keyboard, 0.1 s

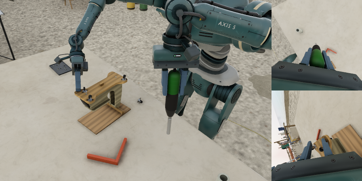R -247 589 816, 10 63 -77, -24 76 60, 33. L 100 377 510, 1 99 -14, -100 1 -3, 34. Base. Camera 800, 0 60 80, 100 0 0

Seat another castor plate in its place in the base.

R> r2 i5 e6 l5 L> x34
